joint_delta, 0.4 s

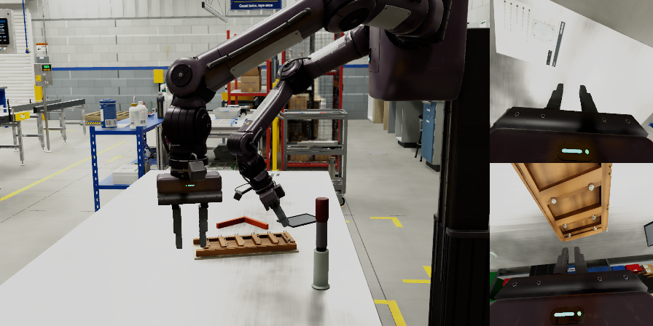R joints 65 20 -117 60 -72 13 -51, 360 -202 851, -49 -7 -87, 5 -100 5, 11. L joints 99 54 -133 67 -58 18 -149, 520 484 1026, 0 0 -100, 97 26 0, 31. Torso joints 925. Base. Camera 342 1362 1336, 9 -98 -19, -100 -9 -1

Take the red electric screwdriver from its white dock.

R500503499500502501496500 L503500501507497496504500 B500488500
